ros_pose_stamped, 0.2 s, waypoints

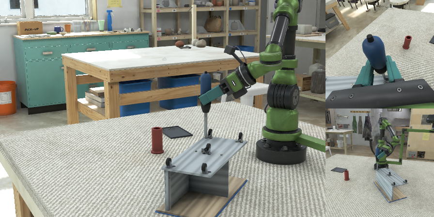R 324 21 250, 56 -64 -53, -75 -66 1, 32. Camera 1087 1149 540, -46 -85 -23, -88 48 -2
pose: {position: {x: 0.3245, y: 0.0206, z: 0.2502}, orientation: {x: 0.799, y: -0.359, z: 0.439, w: 0.200}}
gripper: {position: 0.0324}

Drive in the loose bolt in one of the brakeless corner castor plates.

pose: {position: {x: 0.3229, y: 0.0232, z: 0.2491}, orientation: {x: 0.797, y: -0.359, z: 0.443, w: 0.198}}
gripper: {position: 0.0002}
